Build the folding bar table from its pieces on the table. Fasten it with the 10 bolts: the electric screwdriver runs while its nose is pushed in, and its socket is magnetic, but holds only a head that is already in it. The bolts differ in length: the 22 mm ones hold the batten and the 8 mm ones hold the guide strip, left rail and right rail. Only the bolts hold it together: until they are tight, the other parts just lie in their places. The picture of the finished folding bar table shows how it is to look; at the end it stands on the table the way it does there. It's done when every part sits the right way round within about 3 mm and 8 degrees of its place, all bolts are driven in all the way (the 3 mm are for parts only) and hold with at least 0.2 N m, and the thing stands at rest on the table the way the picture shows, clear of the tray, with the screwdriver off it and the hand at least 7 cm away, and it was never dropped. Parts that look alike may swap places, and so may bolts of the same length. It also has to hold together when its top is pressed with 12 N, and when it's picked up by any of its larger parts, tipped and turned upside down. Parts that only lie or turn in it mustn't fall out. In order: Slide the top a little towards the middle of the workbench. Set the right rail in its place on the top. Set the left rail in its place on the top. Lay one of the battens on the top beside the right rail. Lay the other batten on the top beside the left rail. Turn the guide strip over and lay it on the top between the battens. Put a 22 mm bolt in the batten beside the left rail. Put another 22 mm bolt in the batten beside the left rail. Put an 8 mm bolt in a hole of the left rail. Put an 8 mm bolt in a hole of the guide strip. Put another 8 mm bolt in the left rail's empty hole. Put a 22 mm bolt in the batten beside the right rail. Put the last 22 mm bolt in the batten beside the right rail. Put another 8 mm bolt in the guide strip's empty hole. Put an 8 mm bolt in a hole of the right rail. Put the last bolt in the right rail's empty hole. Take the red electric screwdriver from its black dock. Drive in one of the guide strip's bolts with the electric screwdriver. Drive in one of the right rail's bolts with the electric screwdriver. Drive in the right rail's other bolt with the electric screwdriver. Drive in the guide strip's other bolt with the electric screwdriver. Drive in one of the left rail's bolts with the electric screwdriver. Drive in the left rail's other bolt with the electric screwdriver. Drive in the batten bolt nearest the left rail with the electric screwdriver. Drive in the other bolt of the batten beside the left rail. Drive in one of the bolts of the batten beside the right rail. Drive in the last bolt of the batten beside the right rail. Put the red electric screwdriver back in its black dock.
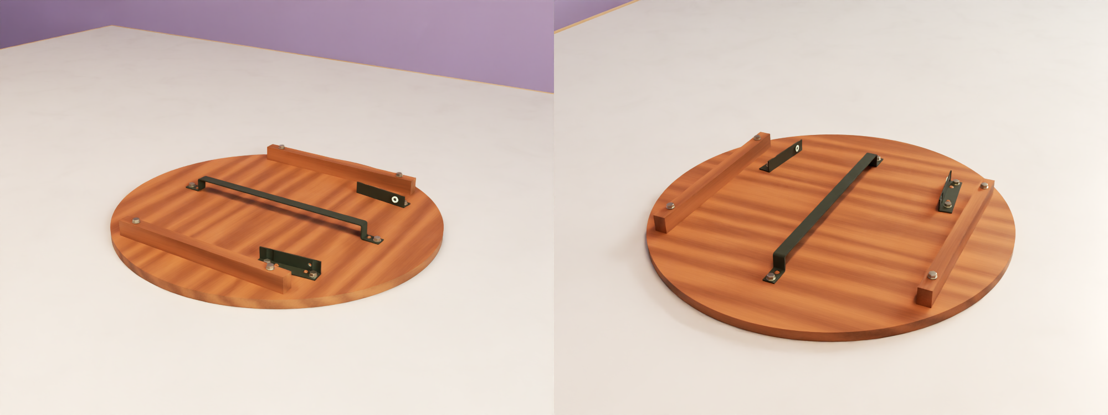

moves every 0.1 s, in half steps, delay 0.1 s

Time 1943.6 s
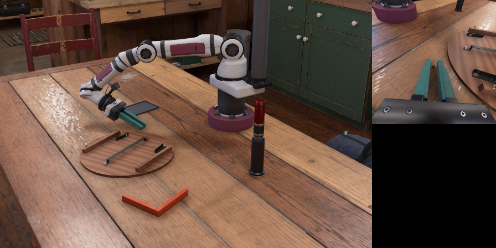C524 R459685650583541462459500409013

hold
hold
hold
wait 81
R500486498
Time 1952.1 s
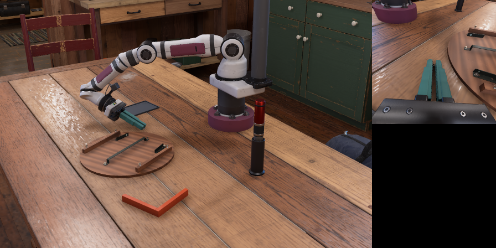C524 R459685650583541463459500409006

R500466498502498502500
R504452499511490504500
R513448498524482504500
R515460495533476510500
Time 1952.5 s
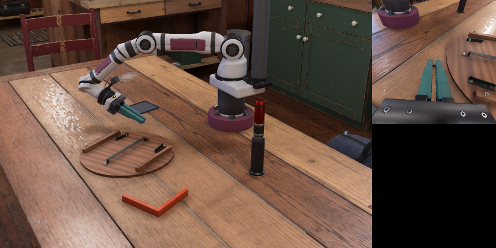C524 R460677650584545469463505407006

R514476490542472516500
R508486487545472522500
R501492484542474528500
R498496477538478535500
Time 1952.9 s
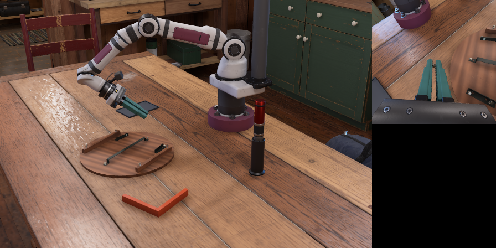C524 R462672648579562502479530407006

R495500471533482541500
R495502460526484545500
R495504450522488549500
R497506440515492552500
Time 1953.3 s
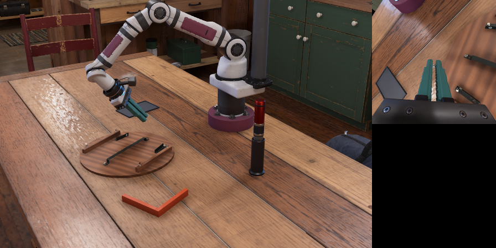C524 R462673640553579529479546414006

R499506429506494554500
R508506420496496554500
R518508414486500552500
R529508410478504545500
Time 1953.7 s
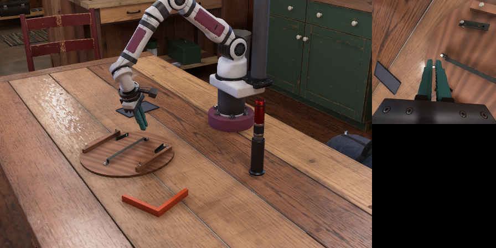C524 R463675624516593534465537414006

R537504409473504538500
R546506417470506529500
R550512428468506521500
R540522450475504512500
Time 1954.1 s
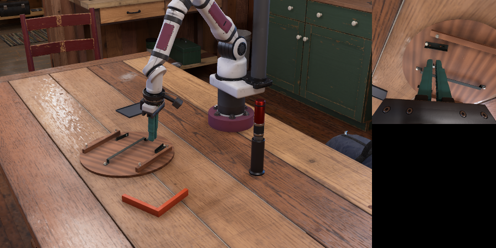C524 R472676605490598515456509411006

R521532475487502504500
R508526491
R502510498
R500502500
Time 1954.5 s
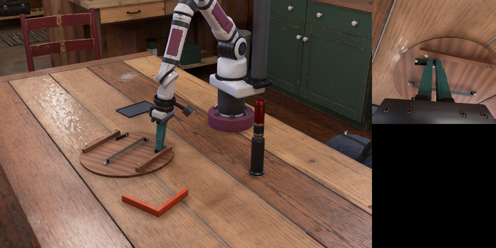C524 R476681600487599507454500411006

hold
hold
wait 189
R500502500499500496500
R500506500496500491500
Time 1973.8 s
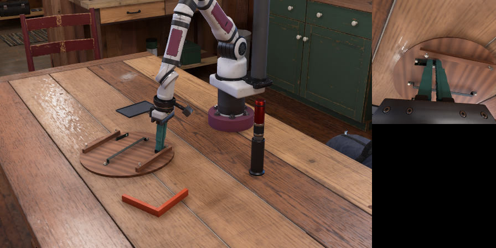C524 R476682600487599507454500411006

R498508502494500489500
R498506502494500489500
R498504498495500493500
hold
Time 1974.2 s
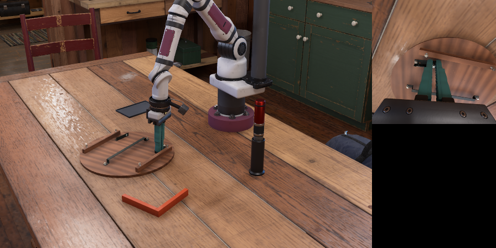C524 R476683600495600502454500411006

R500500500
hold
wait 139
R502500498502500502500
R502500498505500505500
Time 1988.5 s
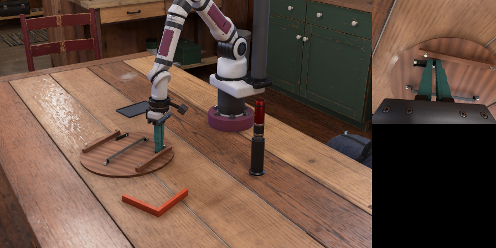C524 R476683600495600502454500411006

R500500498
hold
hold
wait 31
R500502502500500502500
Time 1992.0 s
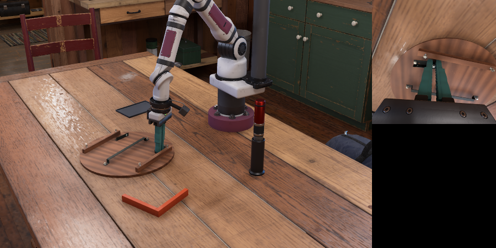C524 R476683600493600504454501411006

hold
hold
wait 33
R500502500
R500504500
